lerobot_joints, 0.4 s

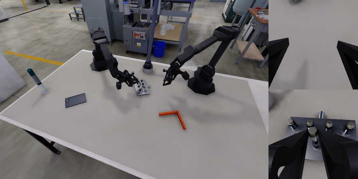R joints 47 30 88 56 71 -107, 264 -12 87, -55 56 -62, 75 66 -7, 13. L joints 50 -10 125 14 51 -47, 238 192 113, 1 -32 -95, -100 0 -1, 66. Camera 967 231 738, -66 -25 -71, -34 94 -2
{"right_j1.pos": 47.4, "right_j2.pos": 30.5, "right_j3.pos": 88.2, "right_j4.pos": 56.3, "right_j5.pos": 70.5, "right_j6.pos": -106.7, "right_grip.pos": 20, "left_j1.pos": 50.4, "left_j2.pos": -10.3, "left_j3.pos": 125.3, "left_j4.pos": 14.5, "left_j5.pos": 51.2, "left_j6.pos": -47.2, "left_grip.pos": 100}

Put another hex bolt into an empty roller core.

{"right_j1.pos": 47.5, "right_j2.pos": 31.6, "right_j3.pos": 88.4, "right_j4.pos": 57.0, "right_j5.pos": 69.9, "right_j6.pos": -108.8, "right_grip.pos": 13, "left_j1.pos": 50.4, "left_j2.pos": -10.3, "left_j3.pos": 125.3, "left_j4.pos": 14.5, "left_j5.pos": 51.2, "left_j6.pos": -47.2, "left_grip.pos": 100}
